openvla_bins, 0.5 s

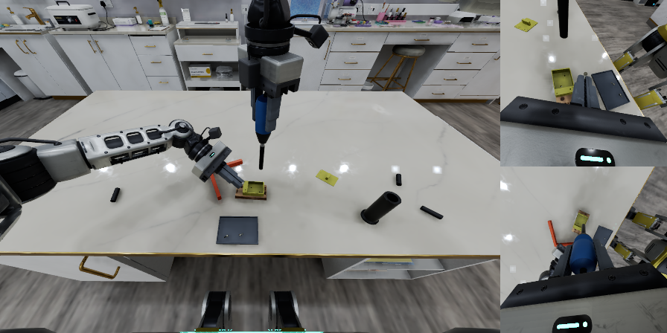R 28 -97 344, 1 67 74, 54 62 -57, 37. L -33 47 480, 75 65 13, -46 66 -59, 2. Base. Head 0 48. Camera 1236, 0 -67 -74

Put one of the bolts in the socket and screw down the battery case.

128 132 132 128 129 129 64 140 115 137 114 124 59 0 128 128 128 128 128
